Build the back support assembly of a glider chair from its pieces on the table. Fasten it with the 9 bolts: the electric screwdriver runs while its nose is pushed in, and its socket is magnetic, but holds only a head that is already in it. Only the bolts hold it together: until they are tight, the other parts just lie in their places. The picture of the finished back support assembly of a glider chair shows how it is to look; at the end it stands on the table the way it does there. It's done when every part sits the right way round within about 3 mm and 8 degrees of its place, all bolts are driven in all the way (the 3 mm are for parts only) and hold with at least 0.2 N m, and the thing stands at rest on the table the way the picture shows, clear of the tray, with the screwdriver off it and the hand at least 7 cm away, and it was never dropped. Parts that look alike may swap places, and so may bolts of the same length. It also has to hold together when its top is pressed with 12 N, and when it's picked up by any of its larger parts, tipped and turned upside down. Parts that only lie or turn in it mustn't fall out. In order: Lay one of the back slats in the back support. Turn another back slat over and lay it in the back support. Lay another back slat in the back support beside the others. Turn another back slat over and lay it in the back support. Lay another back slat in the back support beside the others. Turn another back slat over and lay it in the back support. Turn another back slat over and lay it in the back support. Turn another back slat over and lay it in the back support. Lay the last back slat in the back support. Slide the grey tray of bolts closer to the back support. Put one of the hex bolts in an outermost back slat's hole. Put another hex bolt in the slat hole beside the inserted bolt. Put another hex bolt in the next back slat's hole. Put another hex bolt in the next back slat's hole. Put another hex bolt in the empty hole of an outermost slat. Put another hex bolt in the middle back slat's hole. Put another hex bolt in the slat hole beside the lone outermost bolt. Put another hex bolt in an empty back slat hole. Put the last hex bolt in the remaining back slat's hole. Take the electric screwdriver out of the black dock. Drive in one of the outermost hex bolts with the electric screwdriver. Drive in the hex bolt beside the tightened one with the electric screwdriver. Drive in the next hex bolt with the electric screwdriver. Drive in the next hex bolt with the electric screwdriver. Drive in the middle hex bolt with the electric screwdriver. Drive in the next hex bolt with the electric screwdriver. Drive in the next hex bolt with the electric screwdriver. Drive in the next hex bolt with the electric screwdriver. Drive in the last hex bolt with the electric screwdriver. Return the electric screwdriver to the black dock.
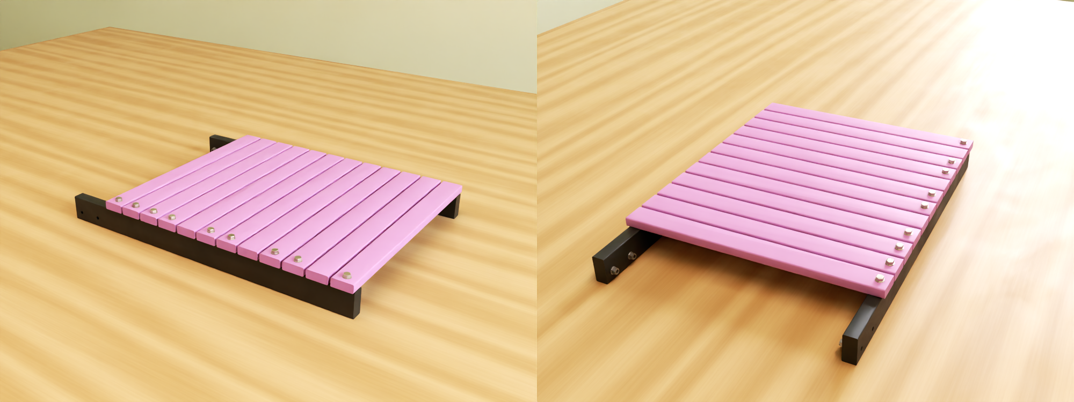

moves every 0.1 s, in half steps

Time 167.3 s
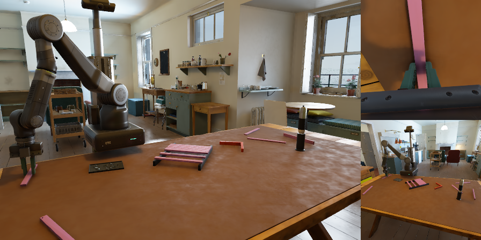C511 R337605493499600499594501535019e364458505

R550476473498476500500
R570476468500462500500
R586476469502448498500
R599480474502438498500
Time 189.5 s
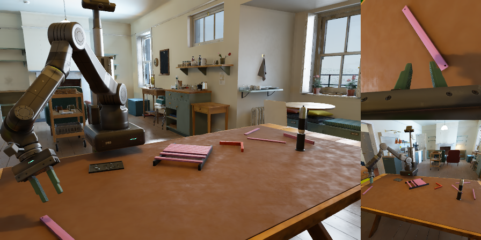C511 R402591414552580471417541463034e392470485

R474536498447460511500
R478532497451464513500
R484528497457470515500
R490524499463476514500
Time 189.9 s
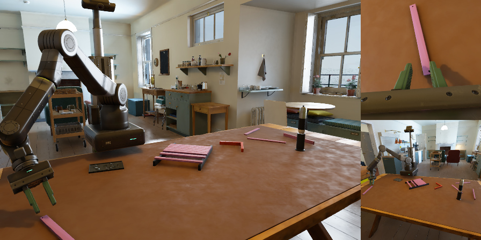C511 R397599413555573458428515432034e384475483

R494520500471480514500
R496516502483488509500
R498512502492494504500
R500512502
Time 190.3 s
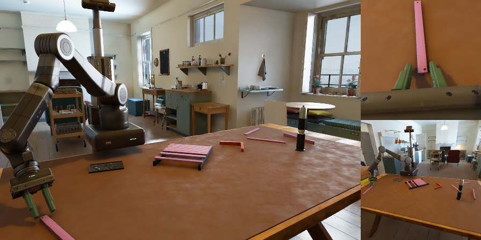C511 R396603413554570454435500424034e382479482

R500512502498500500487
R500508502
R500502502
hold
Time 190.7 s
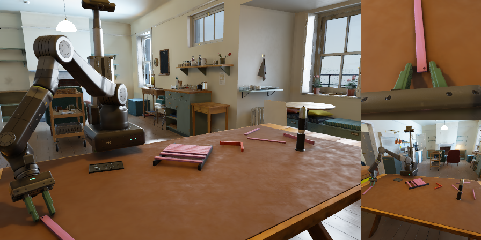C511 R396605413554570453435500424028e382480481

hold
hold
R500498502500500500494
hold
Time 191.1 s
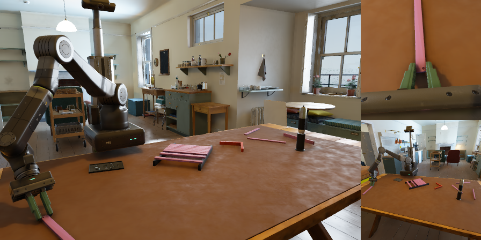C511 R396605413554570453435500424020e382480481

hold
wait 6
R502490504
R502476506500500502500
R507456510504500506500
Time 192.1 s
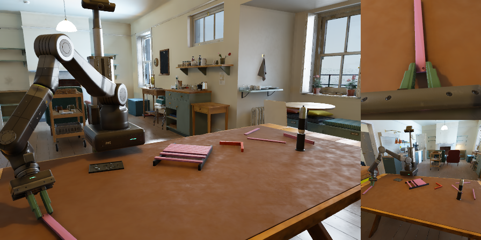C511 R396603413554570453435499424020e382478482

R511438515511500513500
R522428527517500521500
R530422538524500527500
R537420546528500530500
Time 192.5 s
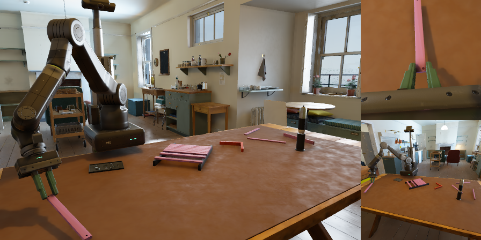C511 R400589418544582462435500424020e393463490

R541420550528500532500
R545424551528500534500
R547426555528500534500
R550430561528500534500
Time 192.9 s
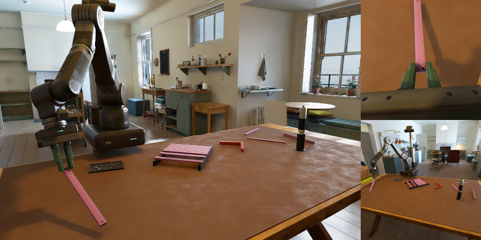C511 R409572428522596481435500424020e409448503

R550434567530500534500
R550440569530500534500
R551446573532500536500
R553452577532500538500
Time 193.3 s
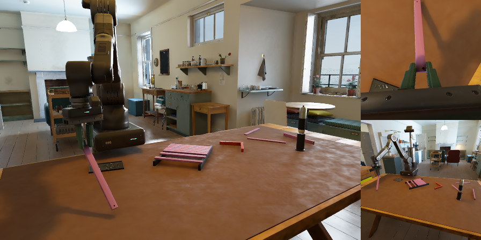C511 R420560443497600502435500424020e421442512

R555452577532500538500
R553458577534500538500
R551466575534500538500
R549476573534500538500
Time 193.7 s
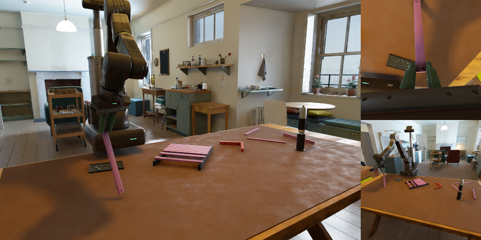C511 R431551458470592525435499424020e433442516

R546482571534500538500
R544492567534500538500
R540500562532500536500
R531514550530500534500
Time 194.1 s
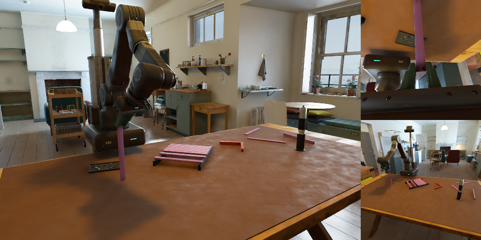C511 R441549472447572545435500424020e447449513

R522532537528500530500
R525538515519502521500
R535530486506502508500
R544524467496500494500
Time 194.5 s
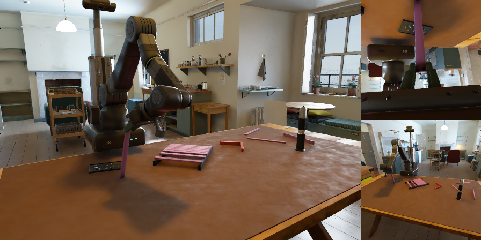C511 R447555475436555554435500424020e457462506

R546530461487500485500
R551540457480500475500
R557554448474500468500
R557566448470500462500
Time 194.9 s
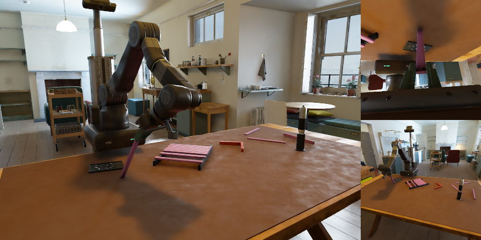C511 R459562465445570546435499424020e460466505

R553572455468500460500
R548574461465500458500
R546572463463500458500
R540574466466500460500
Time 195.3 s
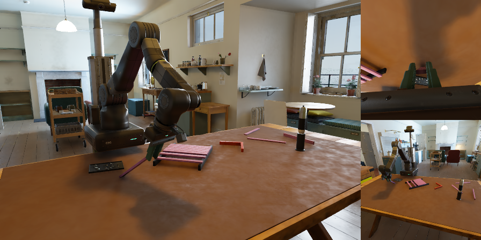C511 R470578456468591527435500424020e460466505

R534578470468500462500
R524576474470500466500
R517564481476500471500
R509552487483500479500
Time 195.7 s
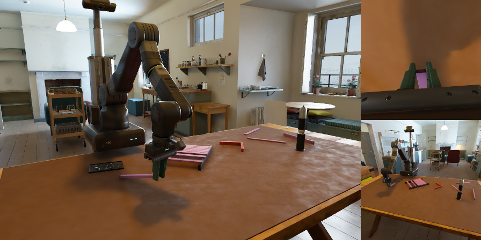C511 R475594450490599508435500424020e459467503

R506542494487500485500
R502536498489500489500
R502530498492502493500
R500526500496502494500
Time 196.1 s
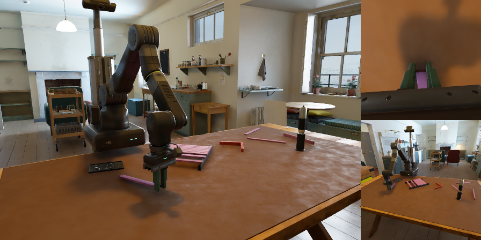C511 R477602449499600501435500424020e459469501

R500522500498500496500
R500516502498500498515
R500508502500500500513
hold
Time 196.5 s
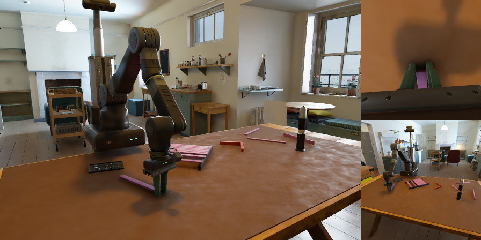C511 R477606449500600500435500424030e460472500

hold
hold
hold
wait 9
R496496504
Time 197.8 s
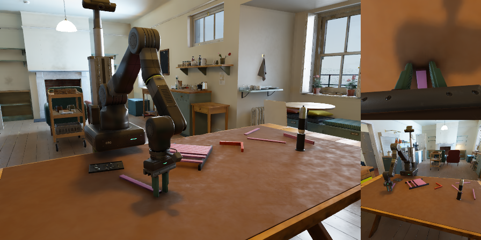C511 R477606449500600500435500424033e460472500

R491486509500500502500
R479478517502500504500
R458478535506500506500
R437482548506500508500
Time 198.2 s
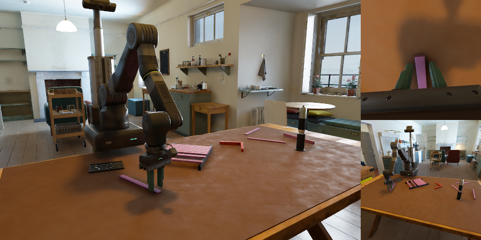C511 R470602454497600503435500424033e458468502

R424484561507500510500
R420486567509500509500
R422492567508500507500
R426494561506500508500
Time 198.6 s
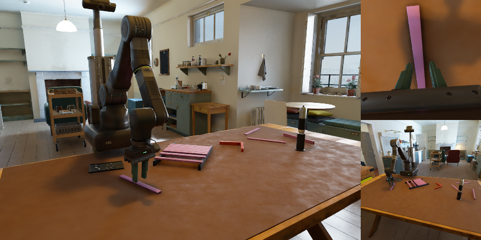C511 R454600468491599508435500424033e452460504

R437494550504500508500
R450496539504500506500
R466496528504500504500
R479496517
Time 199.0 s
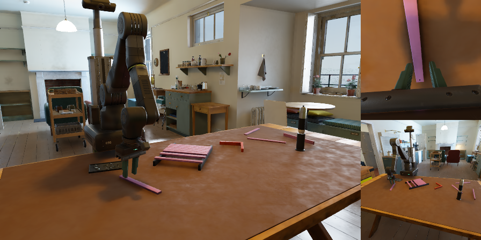C511 R444599475487599511435500424033e448457505

R491498509
hold
hold
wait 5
R504500498500500500503
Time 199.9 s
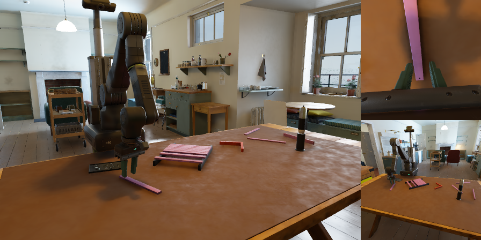C511 R444599476487599511435500424033e448457506

R517500489498500498500
R533504480494500492500
R544510471485500485500
R544514471483502481496
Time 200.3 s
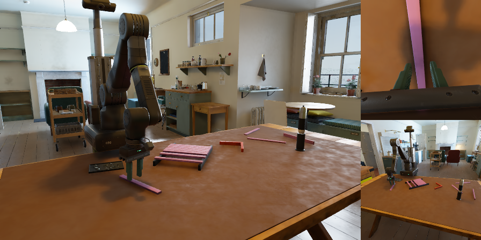C511 R451601471494600504435500424036e450458505

R531516480487502485500
R515518489493500490500
R506518496496500496506
R500514500
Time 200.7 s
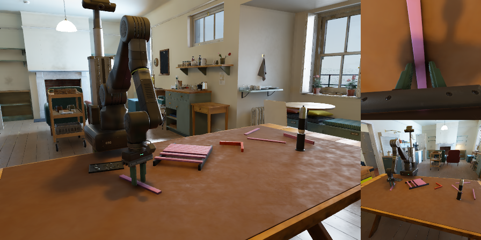C511 R454605468500600500434500425031e451460504

R498506504500500500500
hold
R500498500
R500498500500500500489
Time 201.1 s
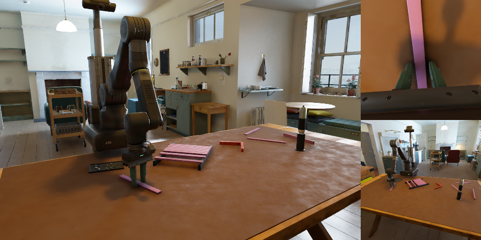C511 R454606468500600500435500424032e452461503

hold
hold
hold
R500498502500500500479
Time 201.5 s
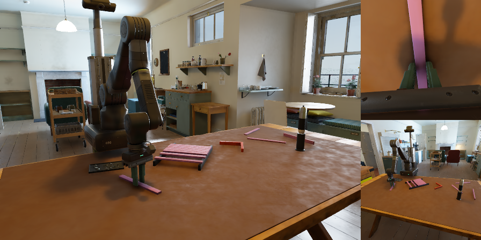C511 R454606469500600500435500424020e452461503

hold
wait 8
R500496502
R508488504
R521476509
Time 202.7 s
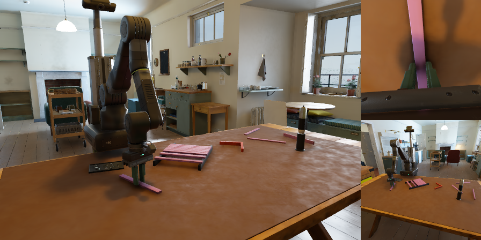C511 R455605469500600500435500424019e452460504

R541470522500496502500
R556468535500490504500
R567468552502486504500
R568470568502486504500
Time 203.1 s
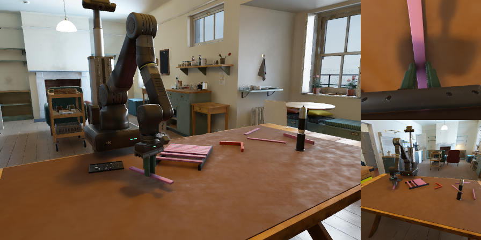C511 R466598476498600500439499420019e457456513

R563472580502486506500
R557476589502484506500
R552478591504484506500
R544480596504484506500
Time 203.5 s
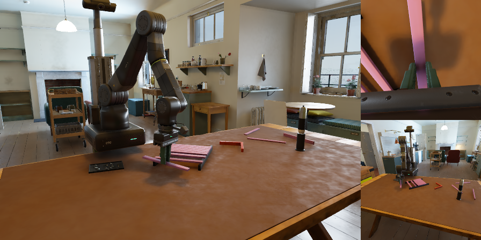C511 R479593494493600501449497414019e465451528

R538484596504484504500
R528488598504484504500
R516490603504484506500
R508488606504484506500
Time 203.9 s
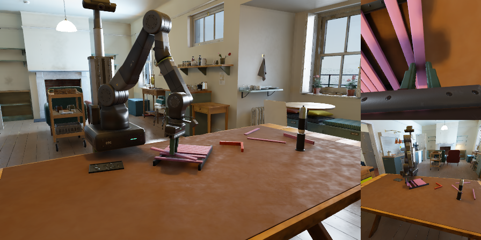C511 R486590515489599502460498409019e470447543

R498490602506484506500
R490490593506486506500
R485496577504488504500
R482500559504490502500
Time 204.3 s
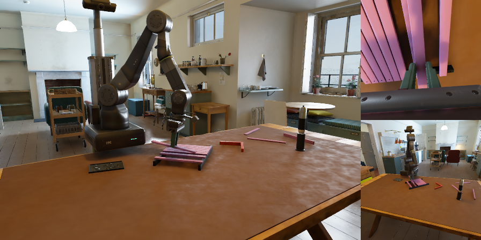C511 R485589535484599504470499405019e471444556

R484504537
R489504519
hold
R496500502
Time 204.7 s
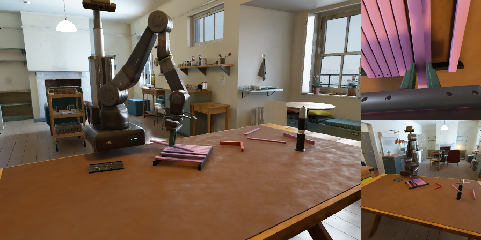C511 R483590540484599505472500404019e472444559

hold
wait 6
R506500498
R518504497
R536508494498500492500
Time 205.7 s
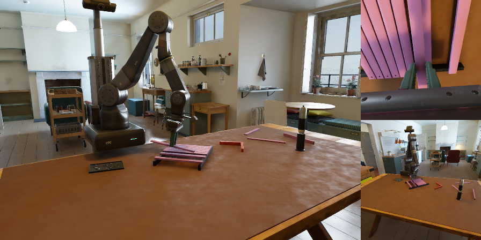C511 R485590540484599505472500404019e473445559

R554516491495500482500
R555520489493500478500
R544522491493500480500
R528520494495500484500
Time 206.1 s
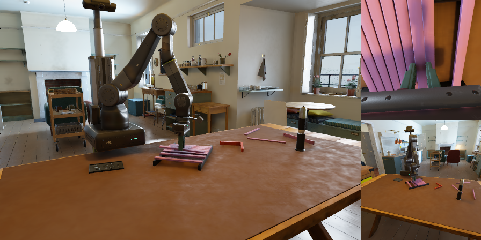C511 R495594538495600501472500404019e477448559

R510516499
R500512500
R498512500
R498508500
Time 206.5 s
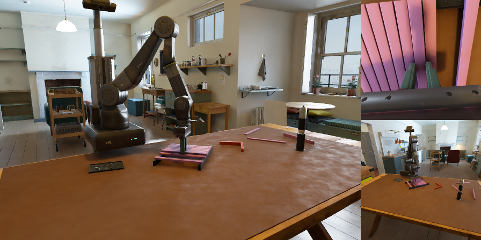C511 R498598538500600500472500404019e479451558

hold
hold
R498500500
hold
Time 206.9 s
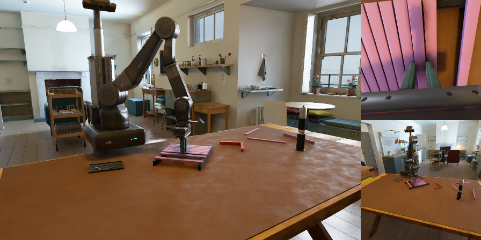C511 R498599538500600500472500404019e480451558

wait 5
R498498500500500500514
R498498500500500500507
hold
hold
hold
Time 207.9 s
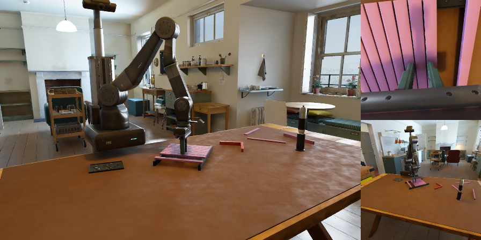C511 R498599538500600500472500404026e480451558

hold
R498494500
R496480500
R492464500500500500510
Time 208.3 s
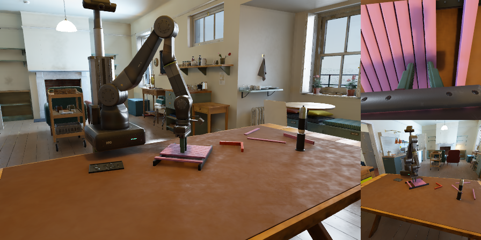C511 R497596538500600500472500404026e478450559

R488446503
R480432505
R470420508
R463416510
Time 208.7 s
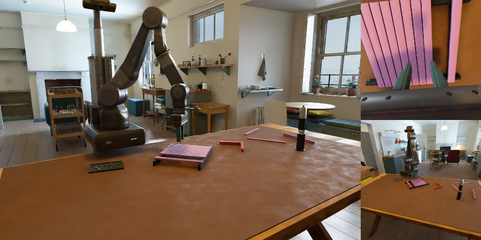C511 R493581539500600500472500404036e465439562

R457422513
R457432513
R463444512
R473456510
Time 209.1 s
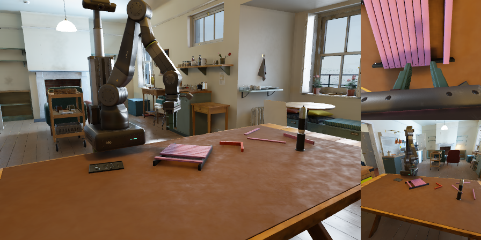C511 R485567542500600500472500404036e447429566

R482470505
R490482503
hold
hold
hold
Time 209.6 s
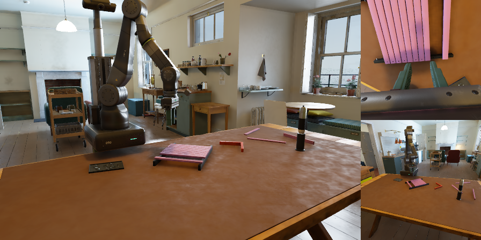C511 R483564542500600500472500404036e441427567

hold
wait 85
B499503500
B497511500
B495521500
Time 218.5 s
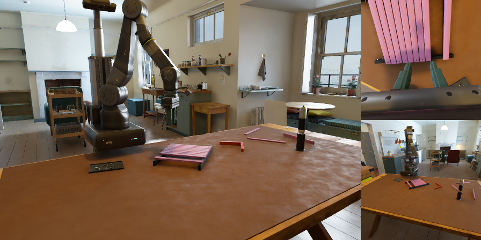C511 R484564543500600500472500404036e442427569

B492532500
B489541500
B487549499
B485556499
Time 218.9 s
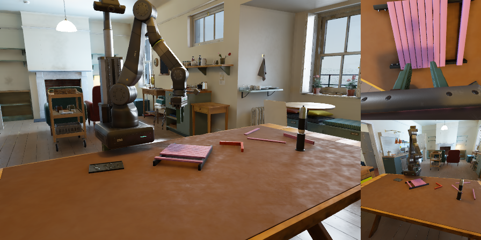C511 R496564556500600500472500404036e454427581

B484561500
B483564500
B483565499
B483565499
